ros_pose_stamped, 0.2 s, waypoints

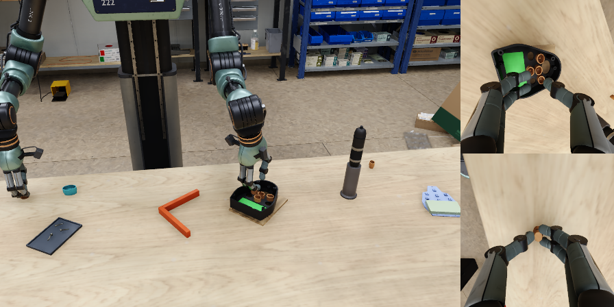R 349 -359 25, 0 0 -100, 100 8 0, 6, tips 0 -12 145, 12 10 147, -12 11 147. L 480 298 88, -18 20 -96, -62 74 27, 19, tips 0 19 145, 12 -18 147, -12 -18 146. Base. Camera 1356 93 720, -84 12 -52, 14 99 0
right_pose: {position: {x: 0.3490, y: -0.3587, z: 0.0250}, orientation: {x: -0.678, y: -0.735, z: -0.001, w: 0.001}}
right_gripper: {position: 0.0058}
right_thumb: {thumb_x: 0.0000, thumb_y: -0.0124, thumb_z: 0.1451}
right_index: {index_x: 0.0115, index_y: 0.0104, index_z: 0.1465}
right_middle: {middle_x: -0.0115, middle_y: 0.0107, middle_z: 0.1466}
left_pose: {position: {x: 0.4803, y: 0.2985, z: 0.0884}, orientation: {x: 0.340, y: -0.931, z: -0.125, w: 0.052}}
left_gripper: {position: 0.0192}
left_thumb: {thumb_x: 0.0000, thumb_y: 0.0186, thumb_z: 0.1454}
left_index: {index_x: 0.0115, index_y: -0.0179, index_z: 0.1465}
left_middle: {middle_x: -0.0115, middle_y: -0.0176, middle_z: 0.1463}
base: {forward: 0.0000, left: 0.0000, turn_left: 0.000}

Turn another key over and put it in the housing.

right_pose: {position: {x: 0.3487, y: -0.3586, z: 0.0249}, orientation: {x: -0.678, y: -0.735, z: -0.001, w: 0.001}}
right_gripper: {position: 0.0000}
right_thumb: {thumb_x: 0.0000, thumb_y: -0.0066, thumb_z: 0.1432}
right_index: {index_x: 0.0115, index_y: 0.0062, index_z: 0.1450}
right_middle: {middle_x: -0.0115, middle_y: 0.0050, middle_z: 0.1447}
left_pose: {position: {x: 0.4802, y: 0.2982, z: 0.0886}, orientation: {x: 0.340, y: -0.931, z: -0.125, w: 0.052}}
left_gripper: {position: 0.0194}
left_thumb: {thumb_x: 0.0000, thumb_y: 0.0187, thumb_z: 0.1454}
left_index: {index_x: 0.0115, index_y: -0.0180, index_z: 0.1465}
left_middle: {middle_x: -0.0115, middle_y: -0.0176, middle_z: 0.1462}
base: {forward: 0.0000, left: 0.0001, turn_left: 0.000}
